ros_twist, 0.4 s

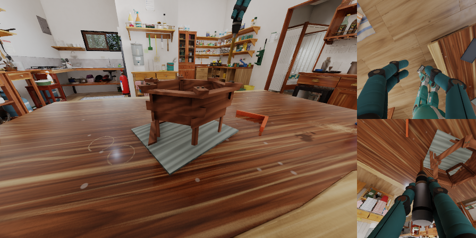R 398 -582 393, 35 3 -93, -27 96 -7, 18, tips 0 -8 154, 12 30 158, -12 25 157. L 419 524 291, 0 0 -100, 55 -83 0, 33, tips 0 26 146, 12 -24 147, -12 -24 146. Base. Head -44 25. Camera 168 -64 232, 65 -63 -42, -69 -72 0

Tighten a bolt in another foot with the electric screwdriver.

right_twist: {linear: {x: 0.028, y: 0.174, z: -0.011}, angular: {x: -0.06, y: 0.00, z: 0.75}}
right_gripper: {position: 0.003}
right_thumb: {thumb_x: 0.000, thumb_y: 0.000, thumb_z: 0.000}
right_index: {index_x: 0.000, index_y: 0.000, index_z: 0.000}
right_middle: {middle_x: 0.000, middle_y: 0.000, middle_z: 0.000}
left_twist: {linear: {x: 0.000, y: 0.000, z: 0.000}, angular: {x: 0.00, y: 0.00, z: 0.00}}
left_gripper: {position: 0.033}
left_thumb: {thumb_x: 0.000, thumb_y: 0.000, thumb_z: 0.000}
left_index: {index_x: 0.000, index_y: 0.000, index_z: 0.000}
left_middle: {middle_x: 0.000, middle_y: 0.000, middle_z: 0.000}
cmd_vel: {linear: {x: 0.000, y: 0.000}, angular: {z: 0.000}}
head: {pan: 0.00, tilt: 0.00}
